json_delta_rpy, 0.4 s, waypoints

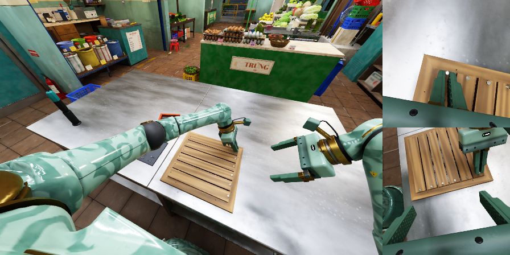R 461 -137 192, 1 59 -81, 100 -3 -1, 110. L 577 -25 49, -4 -51 -86, -100 -1 5, 6. Base. Head 23 46. Camera 162 32 562, 64 27 -72, 39 -92 0

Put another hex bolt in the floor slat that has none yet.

{"right": {"position": {"x": 0.0, "y": 0.1, "z": -0.1}}, "left": {"position": {"x": -0.1, "y": 0.7, "z": -0.7}, "rotation": {"roll": -0.1, "pitch": -5.0, "yaw": -0.4}, "grip": 0.00}, "base": {"forward": 0.0, "left": -0.1, "turn_left": 0.0}, "head": {"pan": 0.1, "tilt": -0.1}}
